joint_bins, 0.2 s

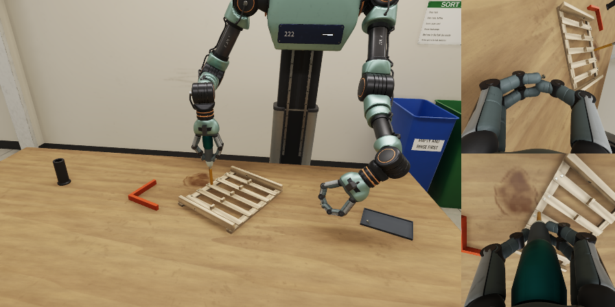R joints -12 27 109 30 -95 -84, 358 -337 134, -1 5 -100, -4 100 5, 21, tips 0 -20 145, 12 19 146, -12 18 146. L joints 27 -2 42 46 -74 35, 526 52 71, 0 -71 -71, -65 -54 54, 0, tips 0 5 128, 12 -4 130, -12 -4 130. Torso joints 864. Base. Camera 1306 -138 605, -90 -11 -43, -13 99 1

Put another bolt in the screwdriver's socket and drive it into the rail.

127 154 111 178 148 122 14 128 128 128 128 128 128 128 128 128 128 128 128 128 128 128 0 128 128 128 128 128 128 128 128 128 128 128 128 128
